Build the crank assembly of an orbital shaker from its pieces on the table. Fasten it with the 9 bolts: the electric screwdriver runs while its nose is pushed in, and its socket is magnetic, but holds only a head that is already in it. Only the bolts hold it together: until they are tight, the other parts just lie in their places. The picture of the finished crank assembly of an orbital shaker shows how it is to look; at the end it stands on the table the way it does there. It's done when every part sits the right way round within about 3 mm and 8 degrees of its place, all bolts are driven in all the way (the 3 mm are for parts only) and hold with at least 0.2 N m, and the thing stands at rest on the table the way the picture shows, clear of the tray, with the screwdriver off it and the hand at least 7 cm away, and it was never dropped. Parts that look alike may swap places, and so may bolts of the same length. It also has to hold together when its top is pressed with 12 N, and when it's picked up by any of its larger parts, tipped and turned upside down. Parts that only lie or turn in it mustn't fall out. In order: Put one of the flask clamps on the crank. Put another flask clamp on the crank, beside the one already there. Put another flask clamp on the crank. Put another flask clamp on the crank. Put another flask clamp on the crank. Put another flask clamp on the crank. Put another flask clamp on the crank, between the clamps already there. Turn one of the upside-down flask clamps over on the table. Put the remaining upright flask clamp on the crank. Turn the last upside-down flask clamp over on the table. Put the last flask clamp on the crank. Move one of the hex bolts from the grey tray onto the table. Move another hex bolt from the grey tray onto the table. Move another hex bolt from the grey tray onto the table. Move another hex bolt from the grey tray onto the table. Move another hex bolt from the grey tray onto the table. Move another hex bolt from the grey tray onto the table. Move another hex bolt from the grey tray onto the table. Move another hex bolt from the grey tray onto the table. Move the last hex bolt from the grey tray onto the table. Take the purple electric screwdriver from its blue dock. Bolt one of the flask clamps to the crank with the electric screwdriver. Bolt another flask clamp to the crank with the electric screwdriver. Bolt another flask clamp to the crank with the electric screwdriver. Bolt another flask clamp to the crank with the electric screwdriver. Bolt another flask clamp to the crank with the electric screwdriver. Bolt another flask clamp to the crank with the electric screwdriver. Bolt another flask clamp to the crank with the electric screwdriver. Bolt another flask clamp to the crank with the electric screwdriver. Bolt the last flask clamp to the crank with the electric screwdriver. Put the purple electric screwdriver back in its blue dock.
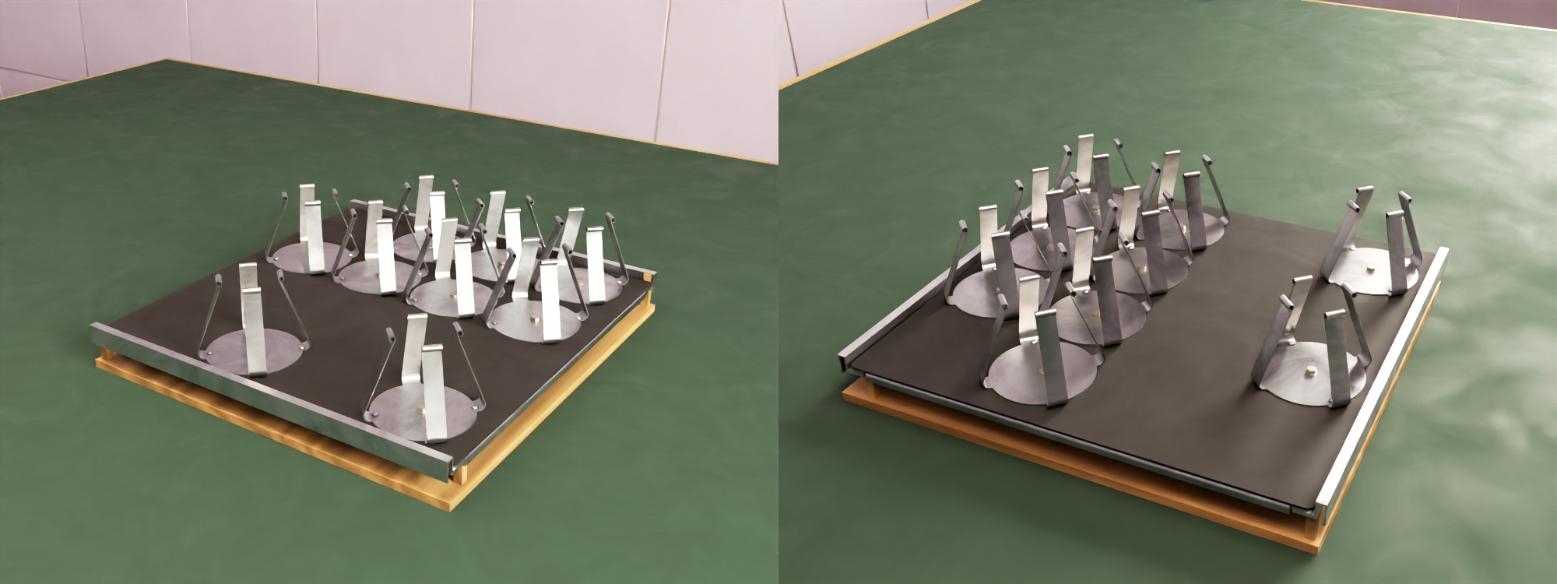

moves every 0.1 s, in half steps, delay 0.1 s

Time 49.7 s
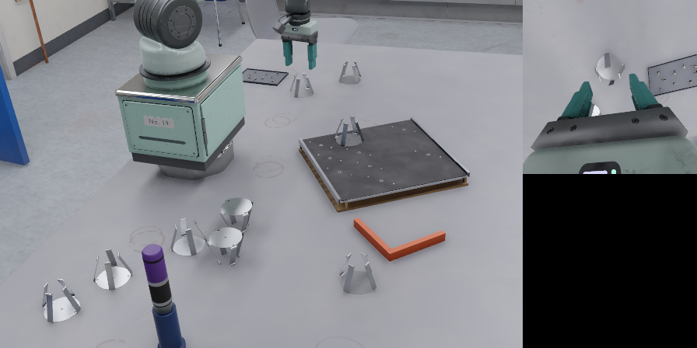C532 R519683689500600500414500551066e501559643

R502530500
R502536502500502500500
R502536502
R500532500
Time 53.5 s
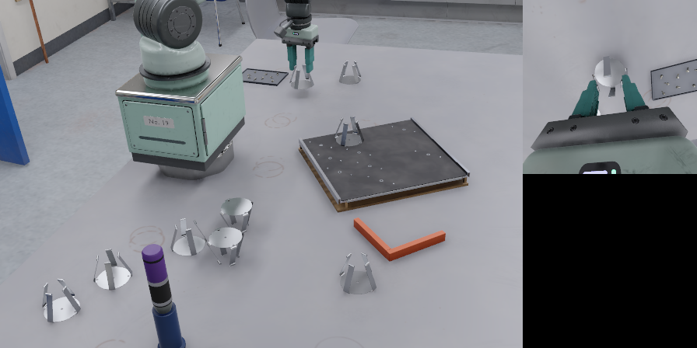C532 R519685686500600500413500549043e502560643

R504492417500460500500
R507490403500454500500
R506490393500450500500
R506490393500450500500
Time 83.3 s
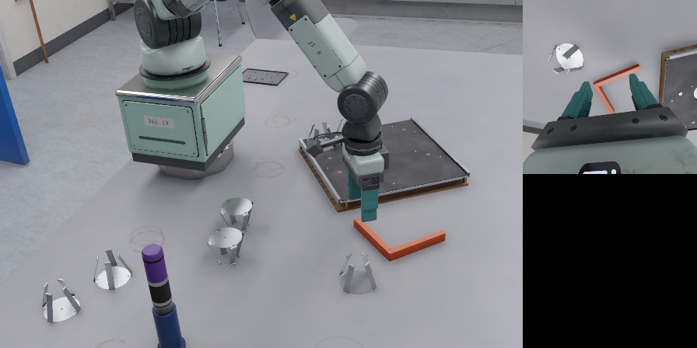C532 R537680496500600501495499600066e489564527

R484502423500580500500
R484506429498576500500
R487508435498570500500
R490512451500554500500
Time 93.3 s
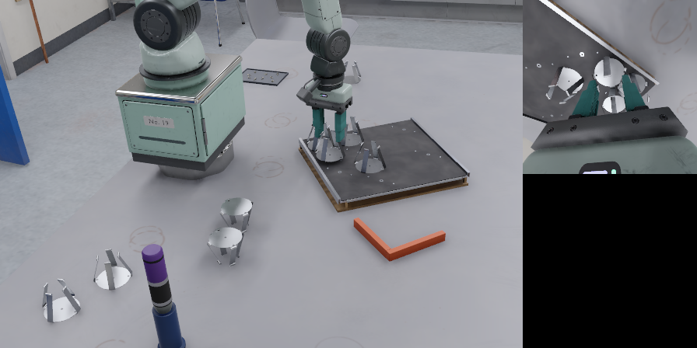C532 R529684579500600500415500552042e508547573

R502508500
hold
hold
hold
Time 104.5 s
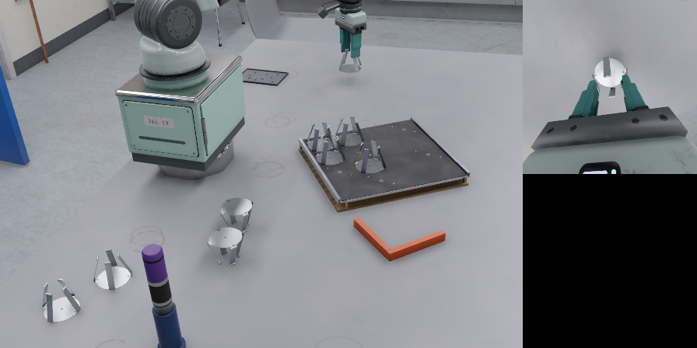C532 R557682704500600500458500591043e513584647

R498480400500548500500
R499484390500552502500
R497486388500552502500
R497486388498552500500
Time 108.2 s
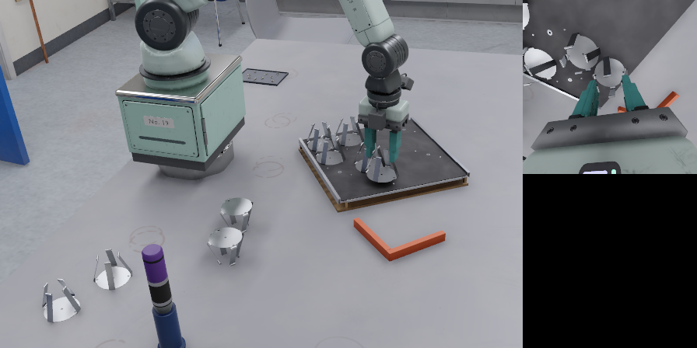C532 R555682550500600500585500448043e516556576

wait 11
R500506500
R500514500
R500518500
R500514500
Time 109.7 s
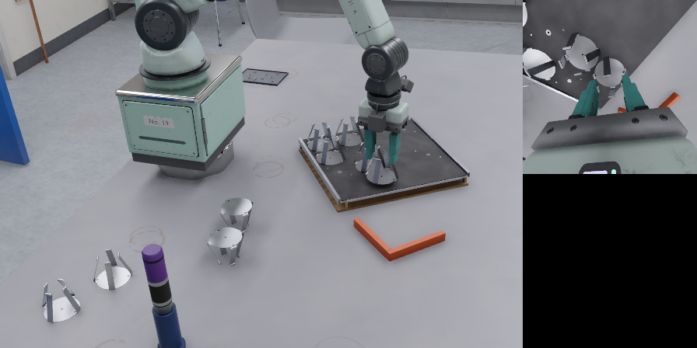C532 R555684550500600500585500448043e517558576

R500510500
R500506500
R500504500
hold
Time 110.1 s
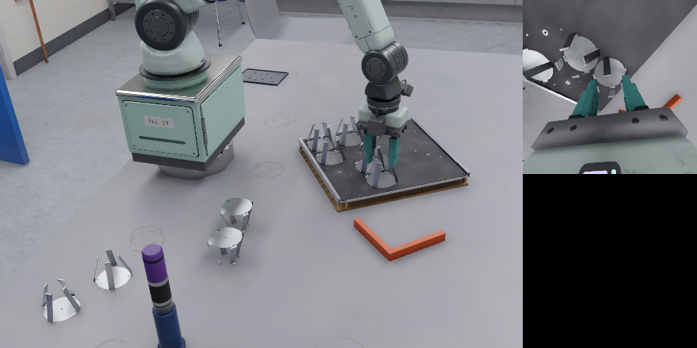C532 R555686550500600500585500448043e518559575

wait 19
R500500500500500500514
R500500500500500500511
hold
hold
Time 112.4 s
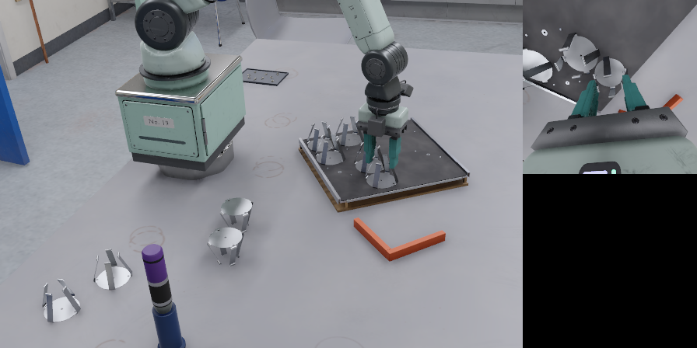C532 R555686550500600500585500448051e518559575

hold
R500488500
R498472500500500500512
R485468493500498500500
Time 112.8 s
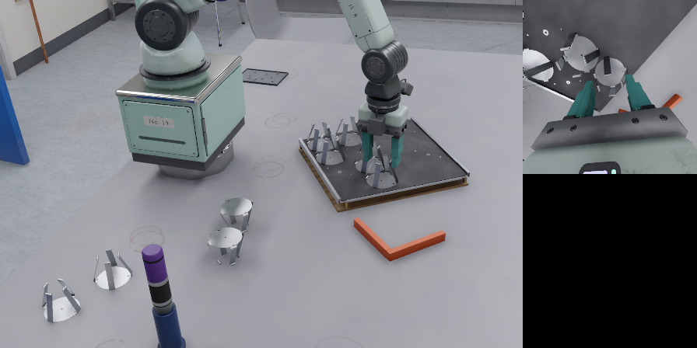C532 R555683550500600500585500448054e517557576

R467476485500496500500
R440488473500492500500
R417496464500488500500
R405498459500486500500
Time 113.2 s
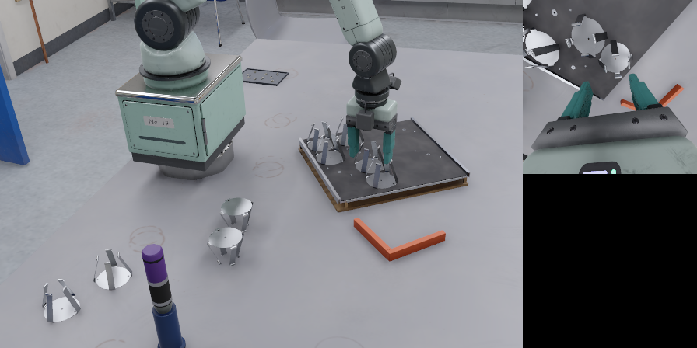C532 R546680546500600500587500452066e513552573

R398498458500486500500
R399498460500486500500
R396498458500486500500
R394500456500486502500
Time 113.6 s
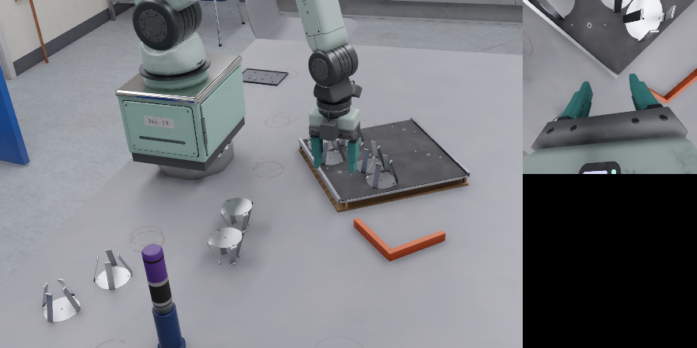C532 R523679537501600500593499462066e500545559

R396500456500486502500
R396498456500486500500
R394496454500486500500
R394498456500486502500
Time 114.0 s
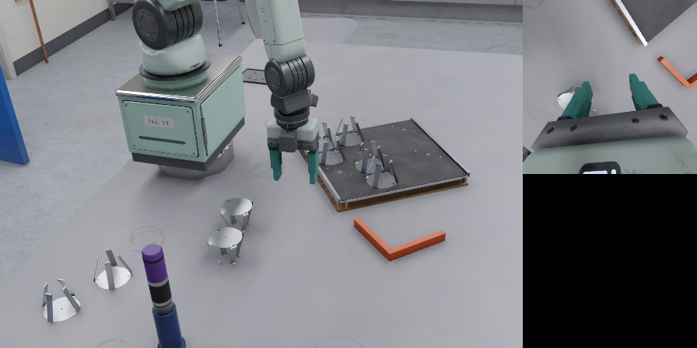C532 R502679527501600500596499471066e487542547

R394500456500484502500
R396502454500484500500
R396502454500486500500
R396500456500486500500
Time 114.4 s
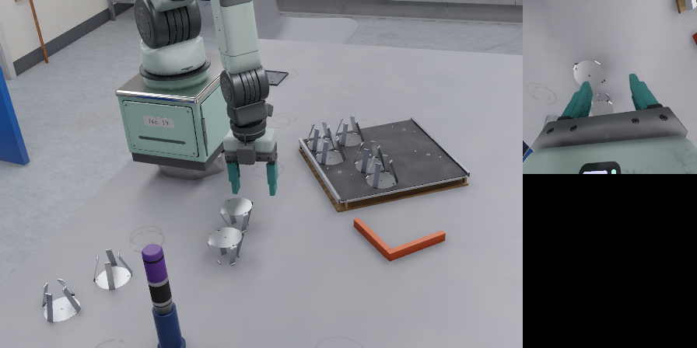C532 R483679519500600500598499481066e476542539

R396500456500486502500
R398502458500486502500
R396502456500486500500
R396500454500486500500
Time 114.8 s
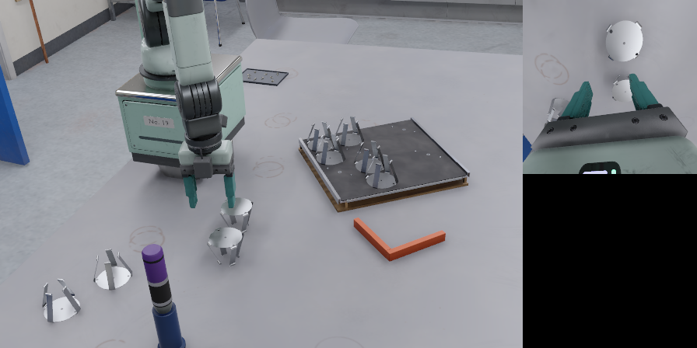C532 R459680509500600500600500492066e454542530

R398498456500486500500
R398500458500484500500
R394500458500484502500e407512493
R396502456500486502500
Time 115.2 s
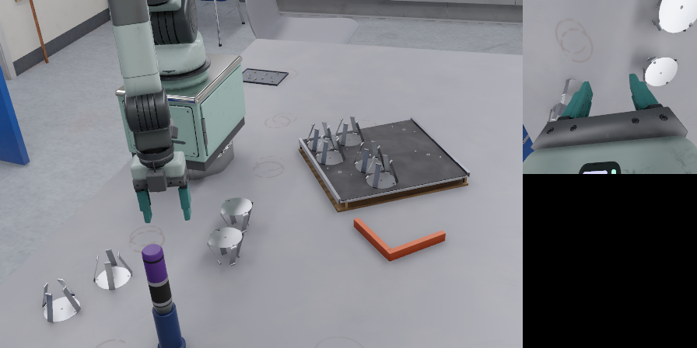C532 R441679501501600500600499502066e440543528

R398504454498486500500
R405508459500488500500
R417508466500488500500
R440510477500492500500
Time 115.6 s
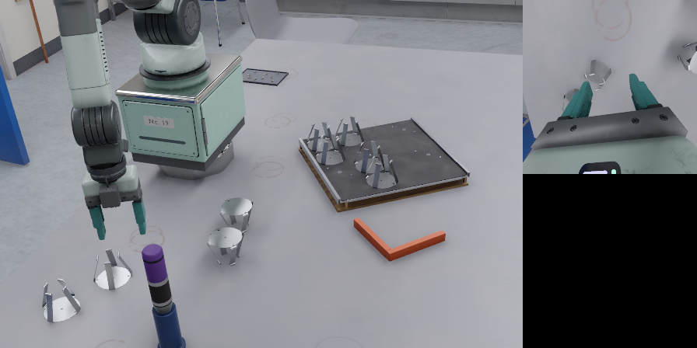C532 R421680492500600501599500511066e422548528

R461514485
R483512493500498500500
R492506497
hold
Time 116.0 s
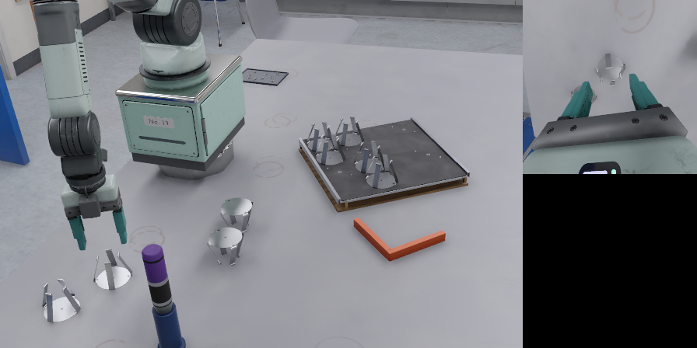C532 R414683489501600500599499515066e414552527

hold
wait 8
R502506500500500500494
R504520498
R504532498
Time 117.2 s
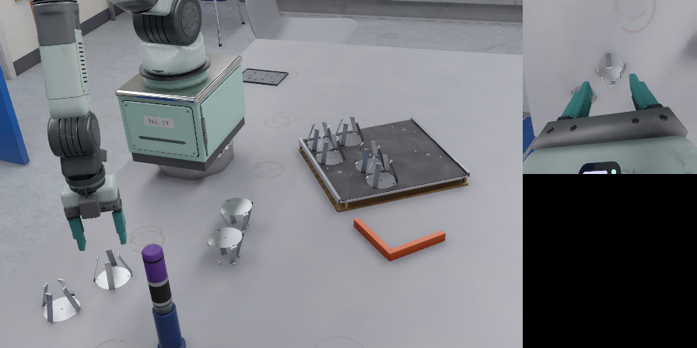C532 R414683489501600500599499515066e415552526

R502538498500502500505
R502536498
R502530500
R502522500
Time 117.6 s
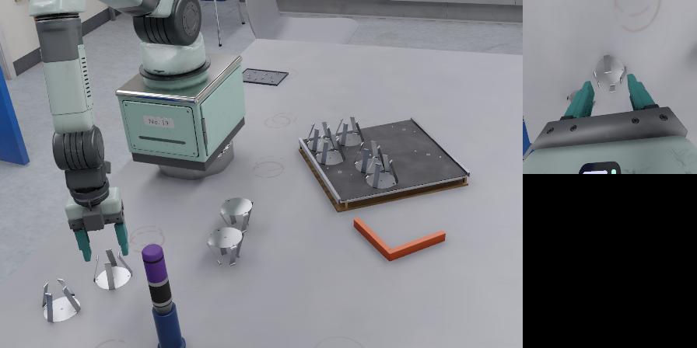C532 R415691489501600500599499514060e415558521

hold
hold
R498500500498500502460
R500500500498500500460
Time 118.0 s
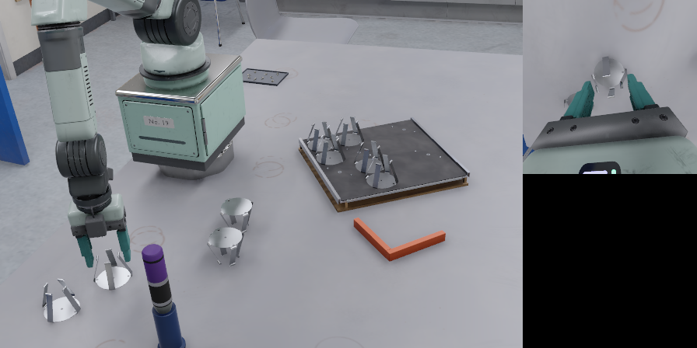C532 R415693489501600500599499514060e415559521

R500500500500500500460
R500500500500500500460
R500500500500500500490
R500486500500500500490
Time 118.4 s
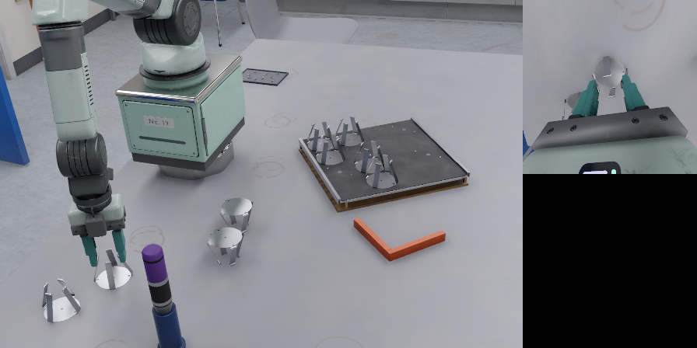C532 R415693489500600500599500514043e416559520

R500470500500500500490
R500462498
R500466500
R500476500
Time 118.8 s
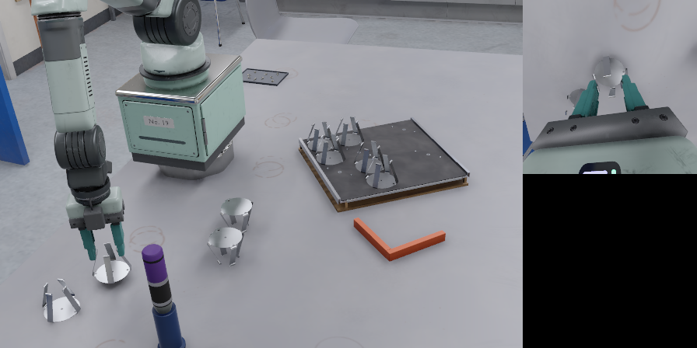C532 R415688489500600499599500514043e416555523

R500490500
hold
hold
hold
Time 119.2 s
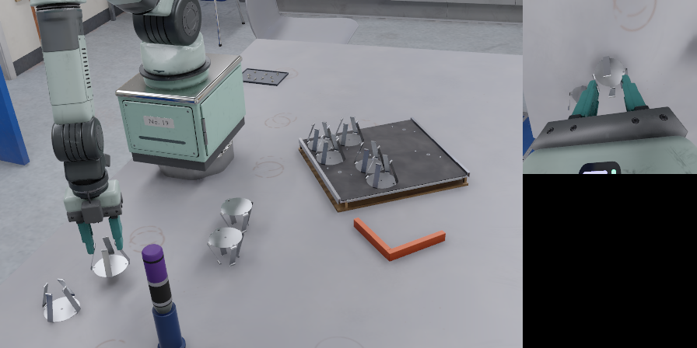C532 R415685489500600500599500514043e416553525

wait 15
R502490502
R508476505500502500500
R525468516500504500500
R551470532502508500500
R572478547502512500500
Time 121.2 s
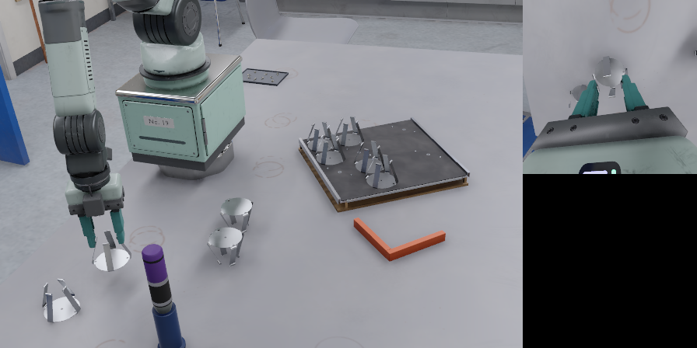C532 R418681491500600499599500512043e420548528

R585488556500516500500
R593496559500516500500
R597500559500516500500
R595498555502516500500
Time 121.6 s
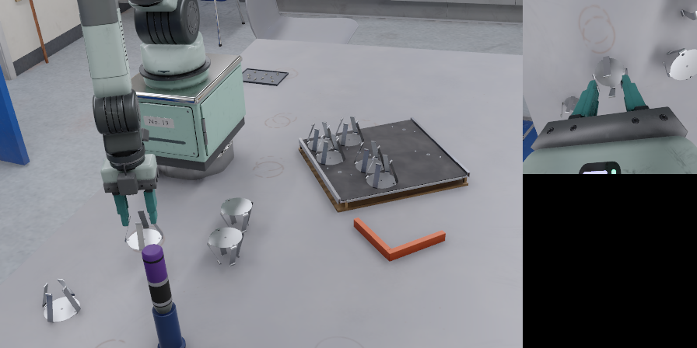C532 R433678501500600500600500503043e432543529

R592496553500516500500
R595496555500514498500
R591498555500514498500
R593498555502516500500
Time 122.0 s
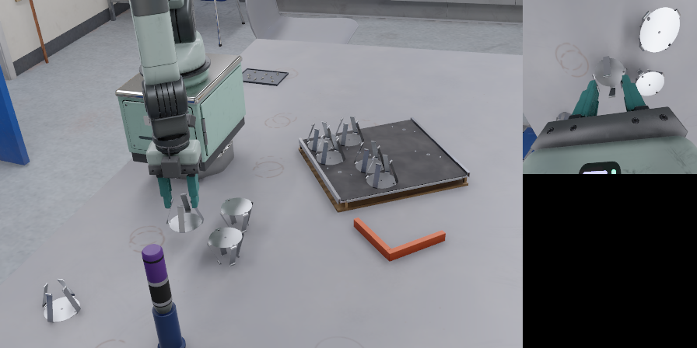C532 R452678512500600500600500492043e449540532

R595496557500516500500
R595496557500516500500
R593498555500514500500
R593498555500514498500
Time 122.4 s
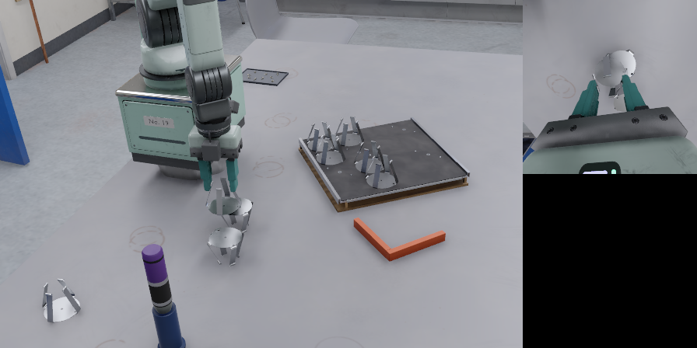C532 R473677525499600500598500479043e470538540

R595496561500516498500
R591494559502516500500
R593496557502516500500
R593498555500514500500
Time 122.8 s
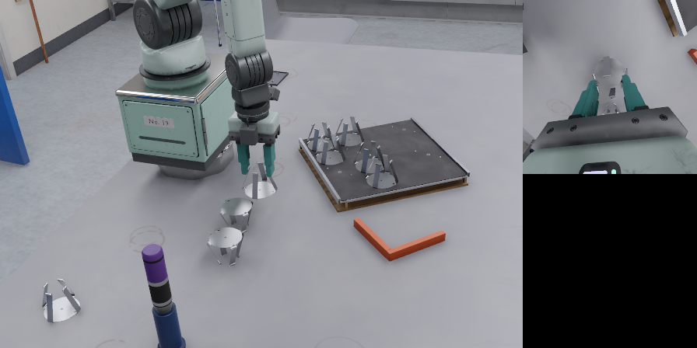C532 R492676537500600500595500469043e485538552

R595500555500514498500
R595498555500516498500
R597498557500516500500
R593498555500514500500
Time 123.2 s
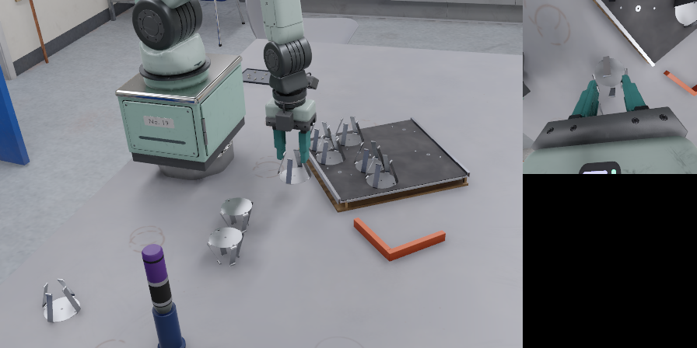C532 R512676549500600500591500458043e497539567

R593500555500514500500
R580506548500514498500
R563516539500510498500
R540524527502506500500
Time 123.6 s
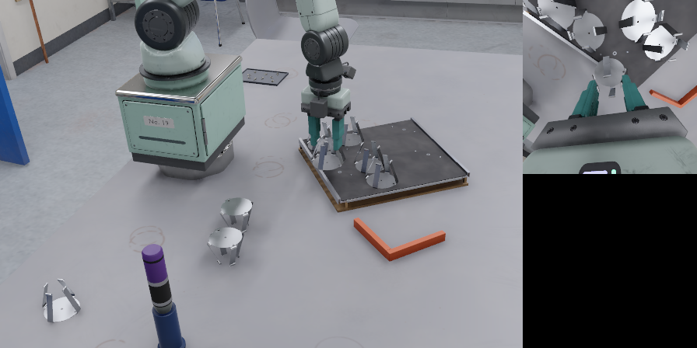C532 R527676558500600500587500450043e504542578

R521526514502504500500
R508522505
hold
hold
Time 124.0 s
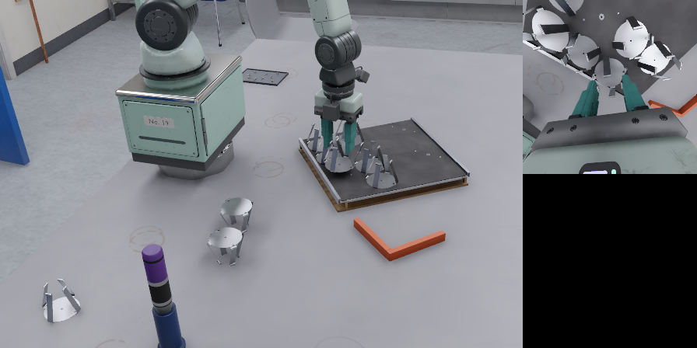C532 R533682562500600501585500447043e510547580

hold
hold
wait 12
R500506498
R500516498
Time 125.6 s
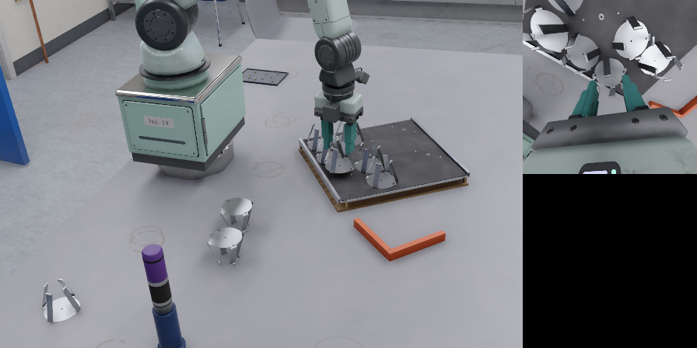C532 R533682562500600500585500447043e509547579

R500518498
R500514500
R500510500
R500508500
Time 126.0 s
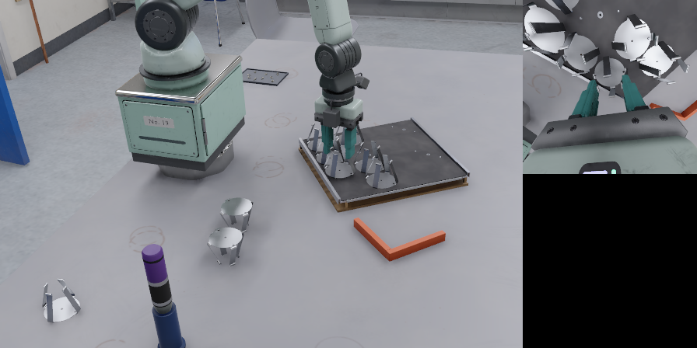C532 R533685562500600500585500447043e511549578

R500506500
hold
R500502498498500500500
R500502498
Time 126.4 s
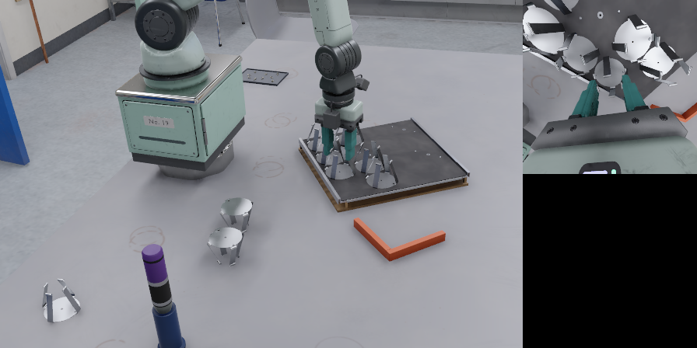C532 R533686562500600501585500447043e512550577

hold
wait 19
R500502498500500500515
R500502498500500500511
hold
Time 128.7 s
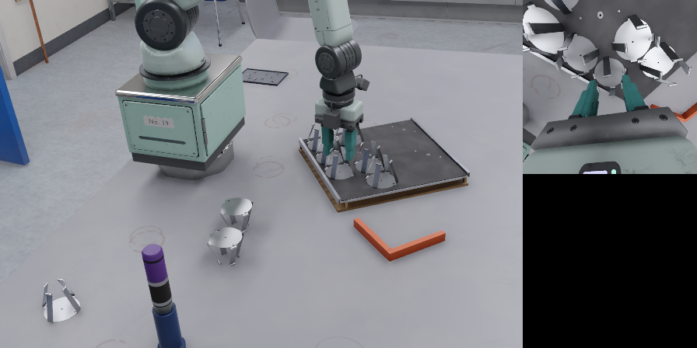C532 R533686562500600501585500447044e512550577

hold
R500496500
R498480500
R494466498498500500512
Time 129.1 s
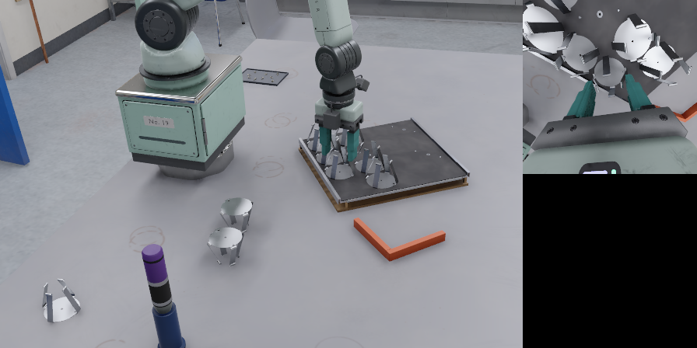C532 R533685562500600500585500447054e512550577

R479468488
R460480475500498500500
R434490455500496500500
R419496444
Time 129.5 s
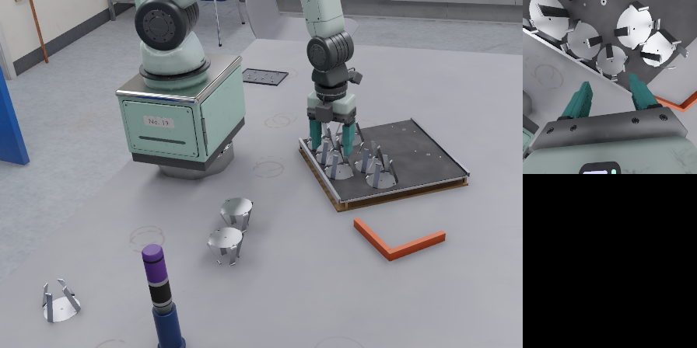C532 R527680558500600500585500448066e507545577

R407500437500496500500
R405502439500494500500
R403502439500494500500
R405500439500494502500
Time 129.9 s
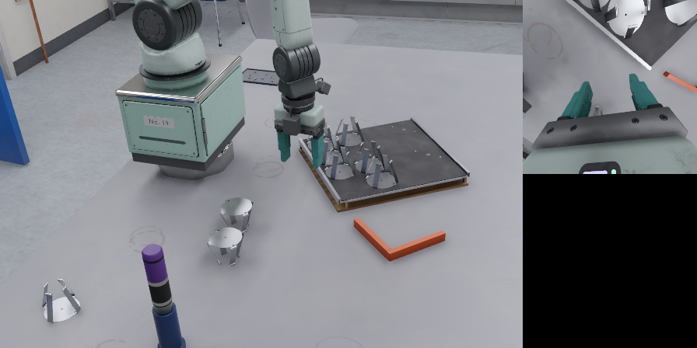C532 R509680546501600500587499451066e498542561

R405500437500494502500
R405500437
R407500439500496500500
R409500439500494500500
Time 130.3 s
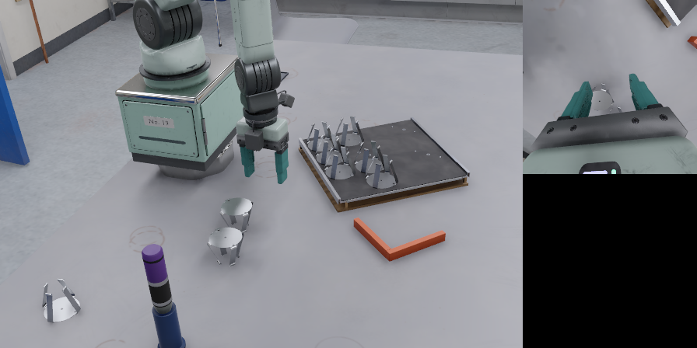C532 R487680531500600500589500455066e480541543

R405500437500494500500
R403500437500496500500
R401502433500496502500
R405504433500494502500
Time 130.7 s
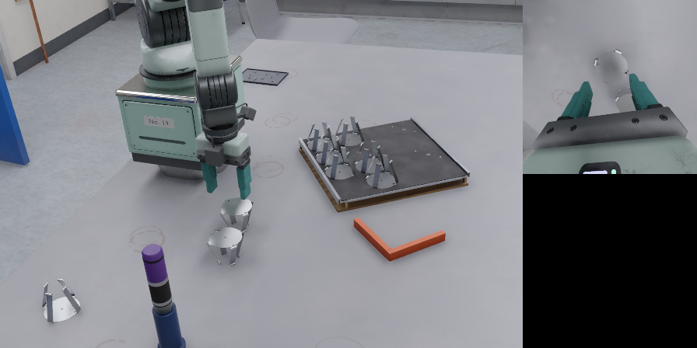C532 R470680520501600500591500458066e467541536

R405502437500494500500
R403500439498496500500e410508477
R401498439498496500500
R405498441500494500500
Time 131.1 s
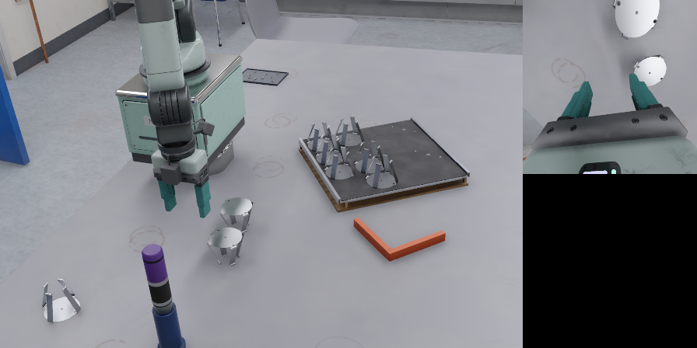C532 R451680507500600500592500461066e450543529

R403498439500494500500
R407498439500494502500
R403496435
R403498435500496500500
